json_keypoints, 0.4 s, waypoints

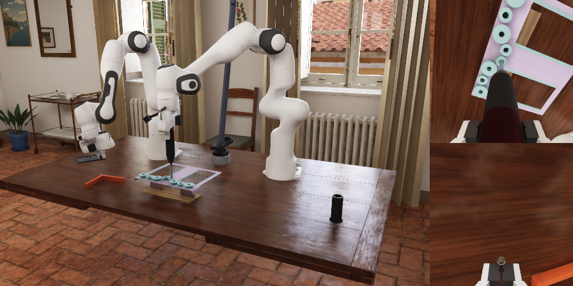R 375 -494 75, -13 26 -96, -2 96 26, 2. L 500 19 272, 0 0 -100, -95 -30 0, 37. Camera 1797 917 669, -85 -45 -27, -46 89 -1
{"right": {"points": [391.4, -525.0, 190.0, 375.7, -504.6, 72.3, 375.2, -483.6, 78.0]}, "left": {"points": [499.9, 18.6, 392.4, 473.0, 10.3, 272.3, 527.5, 27.7, 272.6]}}

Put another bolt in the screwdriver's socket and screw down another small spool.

{"right": {"points": [443.6, -452.5, 195.3, 418.1, -415.6, 83.5, 423.4, -397.5, 90.0]}, "left": {"points": [499.8, 18.8, 389.5, 477.4, 12.1, 269.4, 522.5, 26.9, 269.6]}}
